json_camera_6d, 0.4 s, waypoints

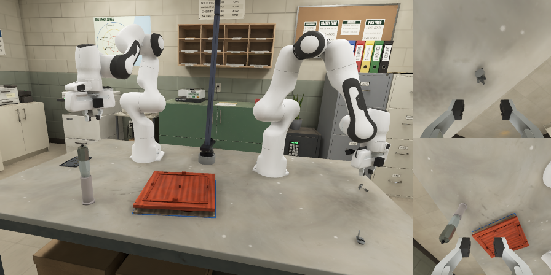R -470 -84 991, -3 97 25, 53 -20 82, 32. L 720 156 1075, -3 97 26, 90 -9 42, 51. Camera 494, 3 -97 -25
{"right": {"position": [-0.470, -0.084, 0.991], "rotation": [-0.848, -0.155, 0.507, 0.530, -0.200, 0.824], "gripper": 0.032}, "left": {"position": [0.720, 0.156, 1.075], "rotation": [-0.432, -0.243, 0.869, 0.902, -0.087, 0.424], "gripper": 0.051}}

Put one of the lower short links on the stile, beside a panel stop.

{"right": {"position": [-0.470, -0.084, 0.991], "rotation": [-0.847, -0.155, 0.508, 0.530, -0.200, 0.824], "gripper": 0.032}, "left": {"position": [0.718, 0.166, 1.079], "rotation": [-0.803, -0.175, 0.569, 0.595, -0.190, 0.781], "gripper": 0.051}}
